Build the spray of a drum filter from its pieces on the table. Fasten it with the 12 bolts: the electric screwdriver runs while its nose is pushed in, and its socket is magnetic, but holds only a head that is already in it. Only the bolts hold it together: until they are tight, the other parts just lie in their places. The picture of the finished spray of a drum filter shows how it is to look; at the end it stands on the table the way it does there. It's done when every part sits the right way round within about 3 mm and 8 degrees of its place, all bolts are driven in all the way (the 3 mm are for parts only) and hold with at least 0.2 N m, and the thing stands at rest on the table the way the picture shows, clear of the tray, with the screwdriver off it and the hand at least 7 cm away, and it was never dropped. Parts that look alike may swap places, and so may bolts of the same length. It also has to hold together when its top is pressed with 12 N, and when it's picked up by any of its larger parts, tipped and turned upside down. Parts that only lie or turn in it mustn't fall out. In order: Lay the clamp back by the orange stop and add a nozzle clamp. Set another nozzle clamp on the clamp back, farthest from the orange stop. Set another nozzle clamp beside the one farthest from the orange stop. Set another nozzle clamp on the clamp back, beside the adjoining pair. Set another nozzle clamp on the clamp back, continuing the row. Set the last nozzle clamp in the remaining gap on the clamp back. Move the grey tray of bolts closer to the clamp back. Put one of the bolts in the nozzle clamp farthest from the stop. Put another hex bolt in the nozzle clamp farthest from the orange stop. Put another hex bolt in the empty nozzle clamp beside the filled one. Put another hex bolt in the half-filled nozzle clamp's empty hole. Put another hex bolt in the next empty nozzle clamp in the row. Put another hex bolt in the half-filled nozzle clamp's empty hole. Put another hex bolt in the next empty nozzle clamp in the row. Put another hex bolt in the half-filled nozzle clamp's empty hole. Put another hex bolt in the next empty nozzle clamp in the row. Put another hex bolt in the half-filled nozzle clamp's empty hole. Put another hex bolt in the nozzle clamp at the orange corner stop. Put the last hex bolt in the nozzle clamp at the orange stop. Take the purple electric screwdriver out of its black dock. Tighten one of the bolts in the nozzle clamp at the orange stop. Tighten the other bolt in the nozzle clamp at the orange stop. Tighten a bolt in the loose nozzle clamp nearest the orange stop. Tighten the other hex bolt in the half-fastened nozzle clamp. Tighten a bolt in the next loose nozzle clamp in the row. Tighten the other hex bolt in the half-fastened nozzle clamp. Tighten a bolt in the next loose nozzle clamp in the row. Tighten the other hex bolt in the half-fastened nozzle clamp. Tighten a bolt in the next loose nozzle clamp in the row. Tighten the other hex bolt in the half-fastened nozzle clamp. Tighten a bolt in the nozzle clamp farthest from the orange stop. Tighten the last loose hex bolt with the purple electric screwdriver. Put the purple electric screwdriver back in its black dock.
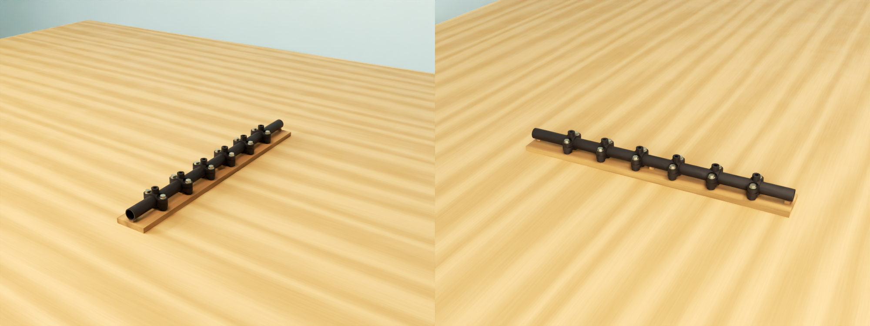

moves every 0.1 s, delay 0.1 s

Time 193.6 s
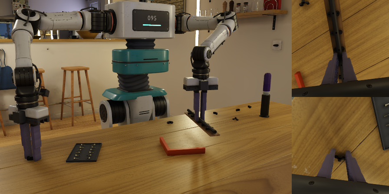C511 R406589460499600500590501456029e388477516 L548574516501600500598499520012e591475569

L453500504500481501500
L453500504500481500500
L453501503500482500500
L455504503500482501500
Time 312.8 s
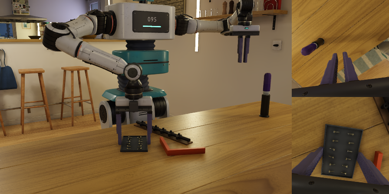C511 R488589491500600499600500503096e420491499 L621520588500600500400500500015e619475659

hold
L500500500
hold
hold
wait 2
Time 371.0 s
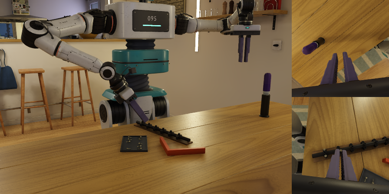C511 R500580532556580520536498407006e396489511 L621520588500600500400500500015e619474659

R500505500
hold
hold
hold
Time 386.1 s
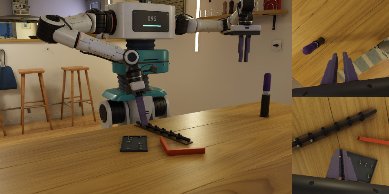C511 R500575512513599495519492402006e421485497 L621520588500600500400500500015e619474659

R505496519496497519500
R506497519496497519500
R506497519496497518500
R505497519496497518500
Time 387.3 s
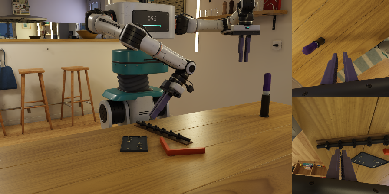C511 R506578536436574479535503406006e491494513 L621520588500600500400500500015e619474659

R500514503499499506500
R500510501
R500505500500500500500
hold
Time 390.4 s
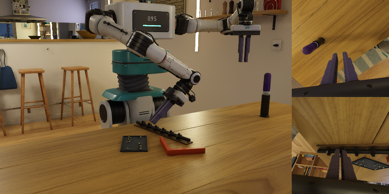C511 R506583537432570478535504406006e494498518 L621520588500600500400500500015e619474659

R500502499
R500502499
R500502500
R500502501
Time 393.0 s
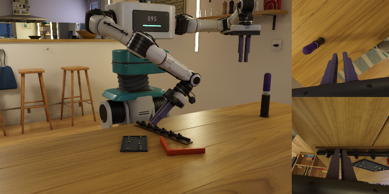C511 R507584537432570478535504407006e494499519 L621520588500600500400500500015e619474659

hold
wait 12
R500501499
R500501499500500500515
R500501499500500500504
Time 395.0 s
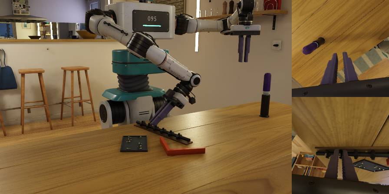C511 R507585536432570478535504407010e494499519 L621520588500600500400500500015e619474659

R500498500
R502494501
R503488498500501500505
R503480489500503499500e497482489
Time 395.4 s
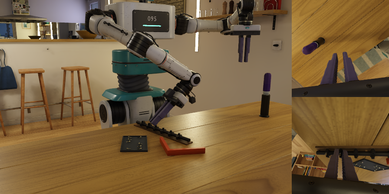C511 R507582536432570478535504406010e494497518 L621520588500600500400500500015e619474659

R500477477500504497500e493471482
R495484464500506496500e485471478
R490492454500507496497
R486496450500507496500
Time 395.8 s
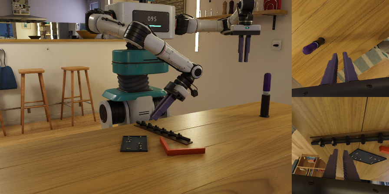C511 R506575524434573483528503404015e487486508 L621520588500600500400500500015e619474659

R485498449500507496500
R485499449500508497507
R485500450500507497500
R485503452500507497500
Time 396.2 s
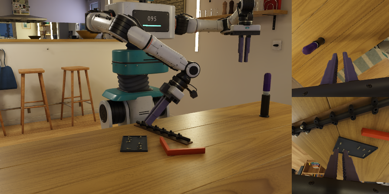C511 R499574501437577491517502401012e475483501 L621520588500600500400500500015e619474659

R486508457500507497500
R489514467500505497500
R494518478499504498500
R497518489499502499500
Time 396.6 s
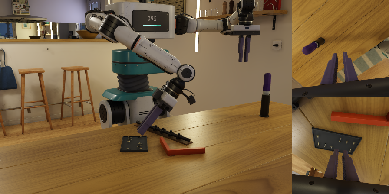C511 R494579484440580497507502400012e471486499 L621520588500600500400500500015e619474659

R499516496
R500510499
R501505500
hold
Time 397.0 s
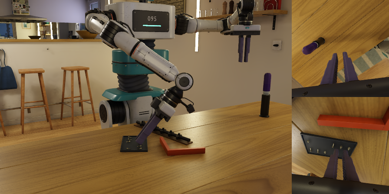C511 R493584482440580498506502400012e472489500 L621520588500600500400500500015e619474659

R500500500500501500500
hold
hold
hold
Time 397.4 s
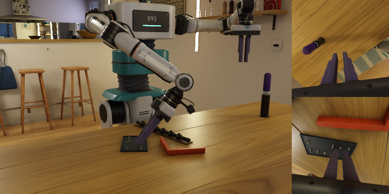C511 R494585482440580498505502400012e472489501 L621520588500600500400500500015e619474659

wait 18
R500502500500501499500
R500504500500502499500
R500505500500502500500
R500505501500502500500
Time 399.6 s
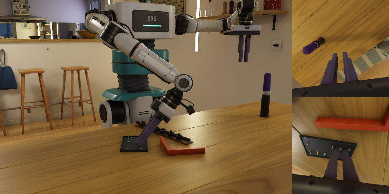C511 R494586482440580500503502400012e472490501 L621520588500600500400500500015e619474659

R500504501
R500503500
hold
hold
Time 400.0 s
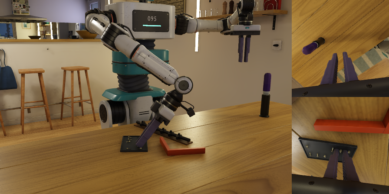C511 R494587483440580500502501400012e472491501 L621520588500600500400500500015e619474659

R500501500500500500488
hold
hold
hold
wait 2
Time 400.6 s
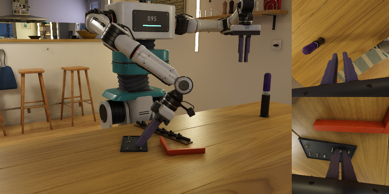C511 R494587482440580500502501400006e472491501 L621520588500600500400500500015e619474659

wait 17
R500498500
R500493501501500499500
R500487502502499496500
R501483504504498491500
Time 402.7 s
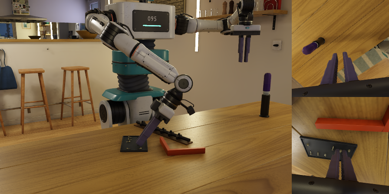C511 R494583483444583501504503400006e469488499 L621520588500600500400500500015e619474659

R502483509507497487500
R504486514508496485500
R506490517508496484500
R506492518508496484500
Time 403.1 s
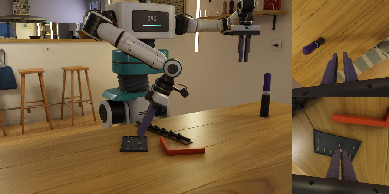C511 R496577489465593507512512401006e453481494 L621520588500600500400500500015e619474659

R506494519508496484500
R507495519507495484500
R507496519506495483500
R507497520506495483500
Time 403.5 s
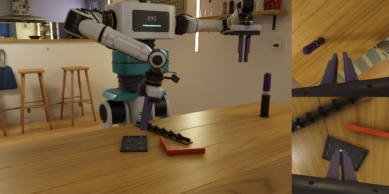C511 R498575497486598514522516404006e437479494 L621520588500600500400500500015e619474659

R507497520506495483500
R507497520506495483500
R506498521505495483500
R507498521505495483500
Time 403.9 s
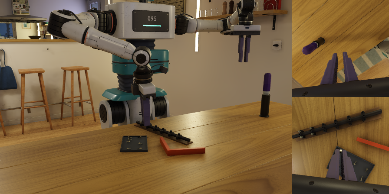C511 R502573507513597522535516408006e423481496 L621520588500600500400500500015e619474659

R507498520505495482500
R507498520504495482500
R507500520503496482500
R507502520503496482500
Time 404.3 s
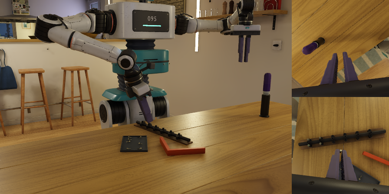C511 R505572516537588529546510412006e411485501 L621520588500600500400500500015e619474659

R507504520503495482500
R507508518503496482500
R506513514502497484500
R503516508501497487500
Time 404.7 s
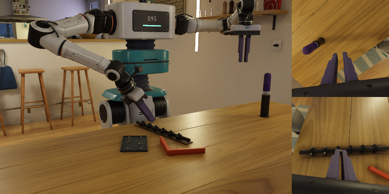C511 R507577523556575534552500415006e403490506 L621520588500600500400500500015e619474659

R501515503500498491500
R500511501
R500506501
hold
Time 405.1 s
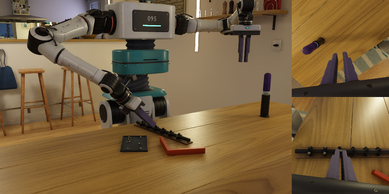C511 R507580524560572535553497415006e403494508 L621520588500600500400500500015e619474659

hold
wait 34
R500501499
R500502499
R500503500
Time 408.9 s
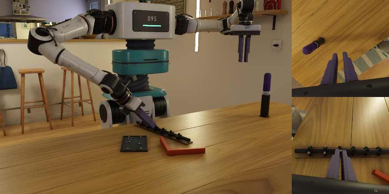C511 R507581523560572535553497415006e403495508 L621520588500600500400500500015e619474659

R500503500
R500502500
R500502500
hold
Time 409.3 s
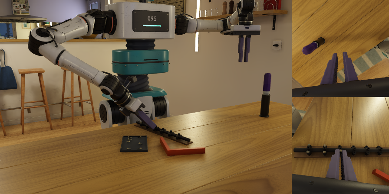C511 R507582523560572535553497415006e403495508 L621520588500600500400500500015e619474659

R500501500
R500501500
R500501500
hold
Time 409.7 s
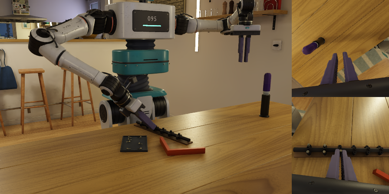C511 R507583523560572535553497415006e403495508 L621520588500600500400500500015e619474659

hold
hold
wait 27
R500501500
R500502500500500500515
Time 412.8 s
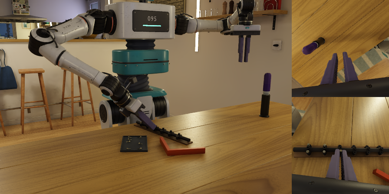C511 R507583523560572535553497415006e403496508 L621520588500600500400500500015e619474659

R500502500500500500504
hold
hold
hold
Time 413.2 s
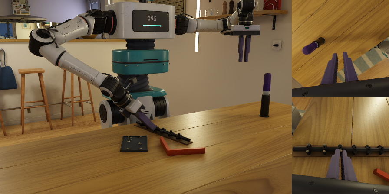C511 R507583523560572535553497415010e403496508 L621520588500600500400500500015e619474659

hold
hold
R499497499
R497492498500501500503
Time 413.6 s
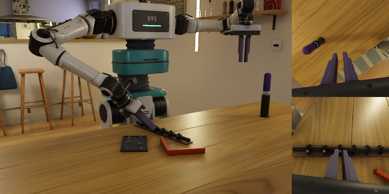C511 R507582523560572535553497415010e403496508 L621520588500600500400500500015e619474659

R492485493500505501500
R486479487500509502500
R479480480500513503500
R475485474500516503500
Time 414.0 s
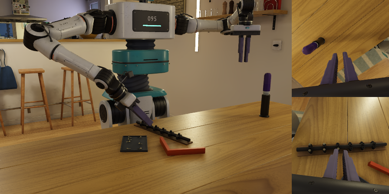C511 R501575518562574527542498409013e395488512 L621520588500600500400500500015e619474659

R473493470500518502500
R472499469501519501500
R474507472501518500500
R479514476500516500500
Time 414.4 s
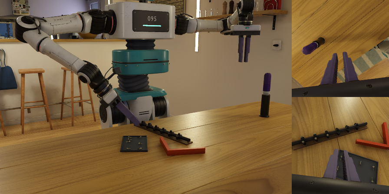C511 R489575503566575507512500401013e386483519 L621520588500600500400500500015e619474659

R486518483500512500500
R493519491500508500500
R497516497500504500500
R498510499
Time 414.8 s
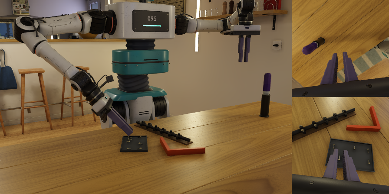C511 R486582500566575501501500400013e386485519 L621520588500600500400500500015e619474659

hold
R500501500
hold
hold
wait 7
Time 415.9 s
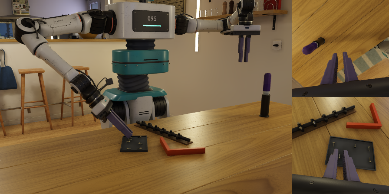C511 R486583500566575501501500400013e386485519 L621520588500600500400500500015e619474659

hold
R500501500
R500502500
R500504500500501499500
R500506500
R500506500
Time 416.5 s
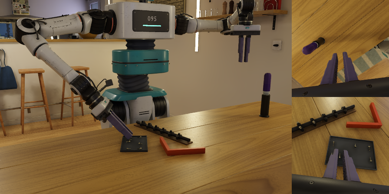C511 R486585500567574500500500400013e386486519 L621520588500600500400500500015e619474659

R500504500
R500502500
R500501500
R500501500500500501487
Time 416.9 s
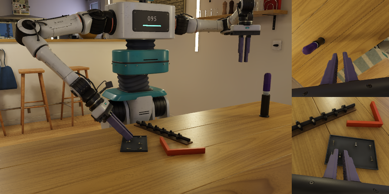C511 R486586500567574500500500400013e387487519 L621520588500600500400500500015e619474659

hold
R500501500500500500500
hold
hold
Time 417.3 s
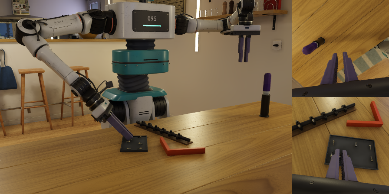C511 R486586500567575500500499400006e387486519 L621520588500600500400500500015e619474659

hold
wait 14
R500498501
R500493501500500501500
R503488503499499504500
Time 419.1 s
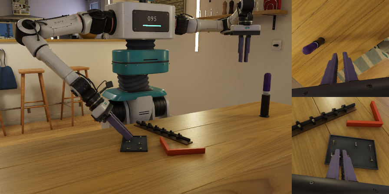C511 R486585500566575500500500400006e386486519 L621520588500600500400500500015e619474659

R505487505499498508500e504488494
R505487504498499510500 Le500500499
R507489507497499513500e508496490
R510490510496498516500
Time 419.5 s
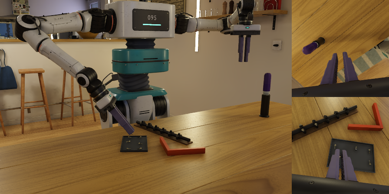C511 R488579503554584499503497400006e389482516 L621520588500600500400500500015e619475659

R513490510495498518500
R514493512495498518500
R515494513496498518500
R515495514496497518500
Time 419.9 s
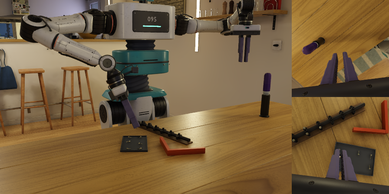C511 R493576507533594494507491401006e403484505 L621520588500600500400500500015e619475659

R515496514496497518500
R515497514497497519500
R514497514497497519500
R514497515497497518500
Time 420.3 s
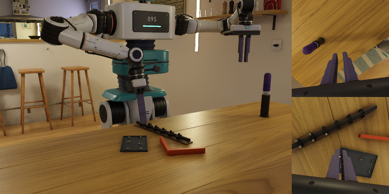C511 R501574514502599489516489402006e430486495 L621520588500600500400500500015e619475659

R514497515497497518500
R515498514497497518500
R515499514498498518500
R514500515498498518500
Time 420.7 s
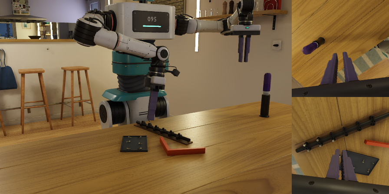C511 R508574520475596485522491403006e459488496 L621520588500600500400500500015e619475659

R514502515498497518500
R514505515498497518500
R511510512498497517500e549507528
R508515508499498515500e543504529
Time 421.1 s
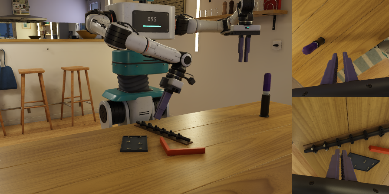C511 R513576526452586482527495404006e483492507 L621520588500600500400500500015e619475659

R505515505499499510500
R502513502500499505500
R500509500
R500505500
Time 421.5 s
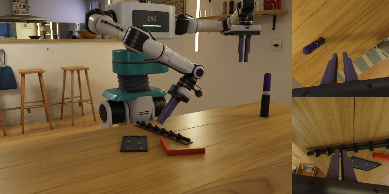C511 R514582528441578481530499405006e491495514 L621520588500600500400500500015e619475659

R501502499
hold
hold
R500500500
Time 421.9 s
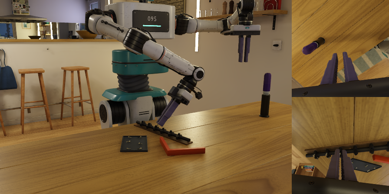C511 R514583528441578480530499405006e491495514 L621520588500600500400500500015e619475659

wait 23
R500501500
R500503500
R500503500
R500502500
